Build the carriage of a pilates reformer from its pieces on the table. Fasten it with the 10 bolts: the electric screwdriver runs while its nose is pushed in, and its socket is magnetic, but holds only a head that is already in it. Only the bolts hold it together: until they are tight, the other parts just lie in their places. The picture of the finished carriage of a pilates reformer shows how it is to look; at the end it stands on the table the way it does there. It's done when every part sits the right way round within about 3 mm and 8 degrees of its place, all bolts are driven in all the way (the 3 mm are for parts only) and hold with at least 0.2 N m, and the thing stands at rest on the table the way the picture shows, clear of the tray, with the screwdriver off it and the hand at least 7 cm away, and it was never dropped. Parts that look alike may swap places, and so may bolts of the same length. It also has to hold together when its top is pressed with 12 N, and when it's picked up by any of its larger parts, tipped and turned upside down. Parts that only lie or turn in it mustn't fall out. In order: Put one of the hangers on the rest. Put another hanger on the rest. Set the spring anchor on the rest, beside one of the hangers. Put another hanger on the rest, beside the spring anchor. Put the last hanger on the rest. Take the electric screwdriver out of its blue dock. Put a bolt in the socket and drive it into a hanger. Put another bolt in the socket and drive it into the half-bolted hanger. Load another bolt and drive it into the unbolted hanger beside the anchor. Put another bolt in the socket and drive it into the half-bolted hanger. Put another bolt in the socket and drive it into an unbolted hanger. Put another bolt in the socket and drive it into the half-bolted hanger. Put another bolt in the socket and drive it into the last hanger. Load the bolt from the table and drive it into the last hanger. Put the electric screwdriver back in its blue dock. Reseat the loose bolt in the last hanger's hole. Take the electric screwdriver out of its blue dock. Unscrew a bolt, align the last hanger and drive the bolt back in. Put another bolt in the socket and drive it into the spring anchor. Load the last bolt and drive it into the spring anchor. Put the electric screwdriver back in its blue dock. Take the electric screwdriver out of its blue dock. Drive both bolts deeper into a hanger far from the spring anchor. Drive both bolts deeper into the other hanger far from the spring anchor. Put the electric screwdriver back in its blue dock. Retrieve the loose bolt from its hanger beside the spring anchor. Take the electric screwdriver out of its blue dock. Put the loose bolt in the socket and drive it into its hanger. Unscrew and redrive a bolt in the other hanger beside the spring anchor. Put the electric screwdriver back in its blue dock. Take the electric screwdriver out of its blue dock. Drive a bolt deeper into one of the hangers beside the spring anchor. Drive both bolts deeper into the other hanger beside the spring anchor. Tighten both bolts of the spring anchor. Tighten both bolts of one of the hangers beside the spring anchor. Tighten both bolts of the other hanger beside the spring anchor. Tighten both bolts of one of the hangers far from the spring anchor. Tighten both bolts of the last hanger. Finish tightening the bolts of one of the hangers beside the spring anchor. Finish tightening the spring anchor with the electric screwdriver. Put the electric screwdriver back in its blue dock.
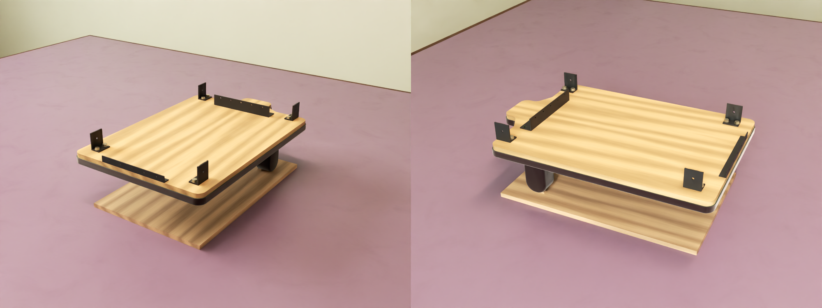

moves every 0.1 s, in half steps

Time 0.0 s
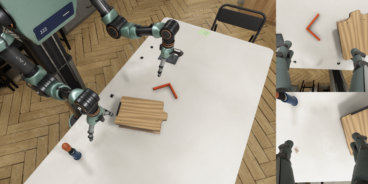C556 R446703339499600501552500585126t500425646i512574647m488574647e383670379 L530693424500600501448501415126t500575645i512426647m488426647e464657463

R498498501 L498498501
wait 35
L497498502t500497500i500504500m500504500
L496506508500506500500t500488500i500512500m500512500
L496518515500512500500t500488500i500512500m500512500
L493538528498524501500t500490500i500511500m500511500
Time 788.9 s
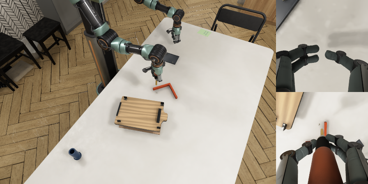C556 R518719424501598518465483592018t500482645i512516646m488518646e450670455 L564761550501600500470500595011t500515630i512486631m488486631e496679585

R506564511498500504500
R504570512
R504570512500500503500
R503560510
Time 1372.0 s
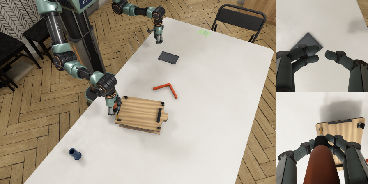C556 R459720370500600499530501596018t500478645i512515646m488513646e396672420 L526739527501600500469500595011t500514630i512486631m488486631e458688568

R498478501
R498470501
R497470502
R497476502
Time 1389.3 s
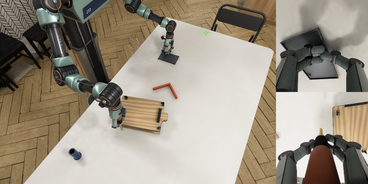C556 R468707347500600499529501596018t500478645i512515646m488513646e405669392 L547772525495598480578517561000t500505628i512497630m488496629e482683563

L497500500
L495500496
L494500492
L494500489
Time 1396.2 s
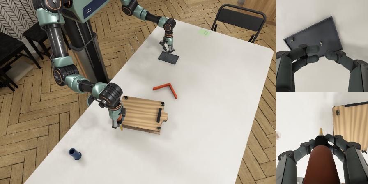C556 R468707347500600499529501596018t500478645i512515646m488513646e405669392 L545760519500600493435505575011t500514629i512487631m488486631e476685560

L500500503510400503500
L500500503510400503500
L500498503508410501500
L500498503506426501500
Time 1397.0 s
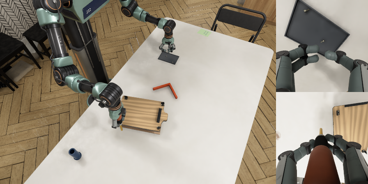C556 R468707347500600499529501596018t500478645i512515646m488513646e405669392 L545760520501600501400501497011t500514629i512487631m488486631e476686557

hold
L498500501
hold
hold
L498498501
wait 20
L498502501500502500500
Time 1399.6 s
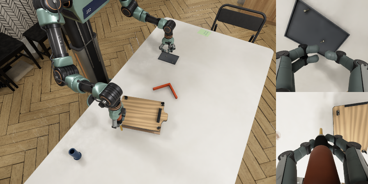C556 R468707347500600499529501596018t500478645i512515646m488513646e405669392 L545761520501600502400501498011t500514629i512487631m488486631e476686556

L498512501498514501500
L500524503498526501500
L500534503498534501500
L501540502499534498500
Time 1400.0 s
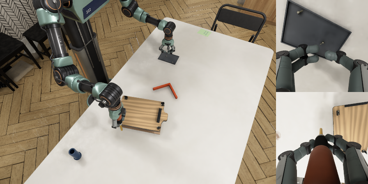C556 R468707347500600499529501596018t500478645i512515646m488513646e405669392 L545765520500600501401500513011t500514629i512487631m488486631e477686555

L500534500499522498500
L498526501500510500500
L498516501
L498510501
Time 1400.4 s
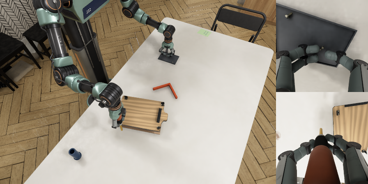C556 R468707347500600499529501596018t500478645i512515646m488513646e405669392 L545771520500600501403500523011t500514629i512487631m488486631e478686553

L500506500
L500504503t500494500i500505500m500505500
hold
Li500505500m500505500
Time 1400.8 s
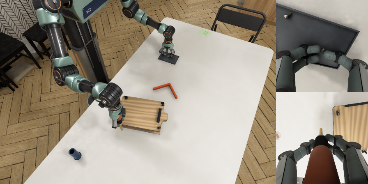C556 R468707347500600499529501596018t500478645i512515646m488513646e405669392 L546772520501600501403501523004t500510629i512490631m488489631e478686552

Lt500496500i500505500m500505500
Lt500497500i500505500m500505500
Lt500501500i500501500m500501500
L498500501t500499499i500502499m500502499
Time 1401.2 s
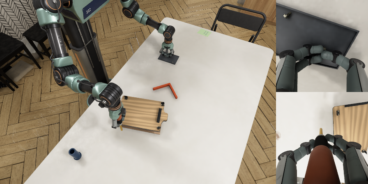C556 R468707347500600499529501596018t500478645i512515646m488513646e405669392 L546772520501600501403500523000t500507629i512495630m488494630e478686552

Lt500497497i500503498m500503498
Lt500495497i500504498m500504498
Lt500496498
Lt500498500i500501500m500501500
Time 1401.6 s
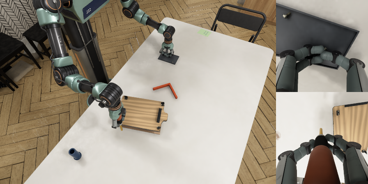C556 R468707347500600499529501596018t500478645i512515646m488513646e405669392 L545773520501600501403500523000t500506628i512496629m488496629e478686552

L498494501
L500490503
L501486502
L501482502i500502499
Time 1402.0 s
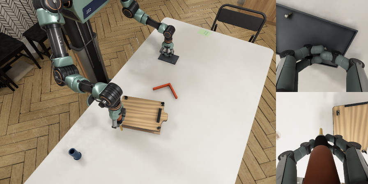C556 R468707347500600499529501596018t500478645i512515646m488513646e405669392 L546771520501600501403500523000t500505629i512496630m488496630e478686553

L501474502
L500468503
L500466503
L497472502
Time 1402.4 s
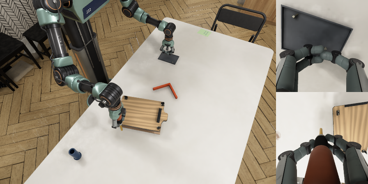C556 R468707347500600499529501596018t500478645i512515646m488513646e405669392 L546765520501600501403501523000t500506629i512496630m488496630e477686555

L497484502
hold
hold
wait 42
R505496506502502499500 L498498494497498500500
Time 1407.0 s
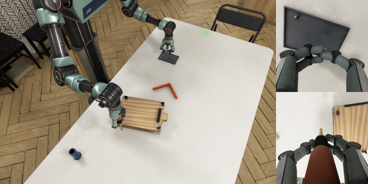C556 R468707347500600499529501596018t500478645i512515646m488513646e405669392 L546764520501600501403500523000t500506629i512496630m488496630e477686555

R514498512505506496500 L500498483494496502500
R533500521511512494500 L501500464491490504500
R551504532517518490500 L504500445485486506500
R570508545523522488500 L505500422480482510500
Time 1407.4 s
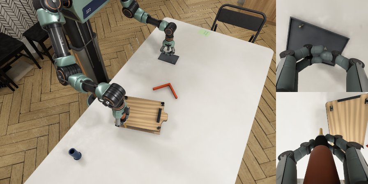C556 R474708351504600506536493593018t500478645i512515646m488513646e410669394 L546764513498600494401499517000t500506629i512496630m488496630e478686552

R581510552526526488500 L508494407478478511500
R586504556529526489500 L506490401477478512500
R585498561530526490500 L502488402477478512500
R580490565528524491500 L497484402477478512500t500498499
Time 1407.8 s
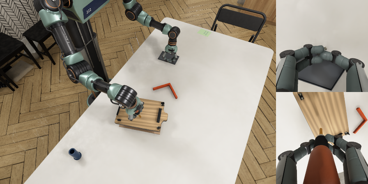C556 R492710362514596524551472581018t500478645i512515646m488512646e422668397 L547763493492597478400492503000t500506629i512496630m488496630e484684542

R576488566528522494500 L495480402478478514500
R576484569528522494500 L496474401478480514500
R574482567528520497500 L496472404479482515500
R574478570529518499500 L496468404480482517500
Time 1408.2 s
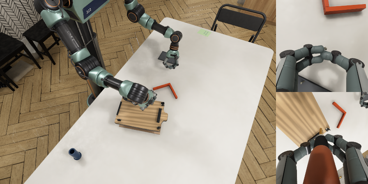C556 R508707376522589540561455565018t500478645i512515646m488512646e432666401 L547758472486592462402481490000t500505629i512496630m488496630e488681532

R571476569529516499500 L497464408482482516500
R569474573527516500500 L491460407482484516500
R562472571526514501500 L487460412483484517500
R553478565521510502500 L486456411483486517500
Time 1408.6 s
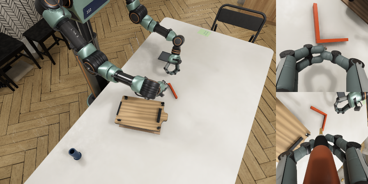C556 R523703391527580554568444548018t500478645i512515646m488512646e442662405 L545751452481584450407468482000t500505629i512496630m488496630e492677523

R544490560517508503500 L484450407481486519500
R530506545511506502500 L483448413484486519500
R519514536 L481446414485486521500
R508514521 L486448423487488517500
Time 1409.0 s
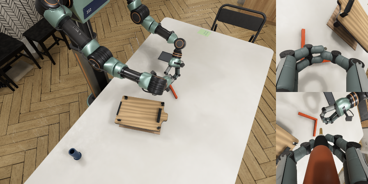C556 R531704401529575560571441540018t500478645i512515646m488512646e447660409 L542741433475575439415453477000t500505629i512496630m488496630e495672514

R502512513 L485450429487490517500
R499504506500500500500 L489462451492492513500
L489472468494494509500
L493486488
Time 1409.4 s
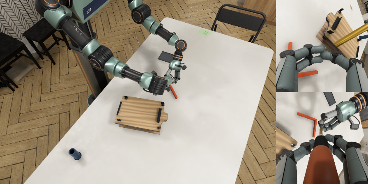C556 R532706402529575560571441539018t500478645i512515646m488512646e447660410 L540733421472569433421444475000t500505629i512496630m488496630e497668509

hold
L497496502
hold
R497496502
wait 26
R498498501
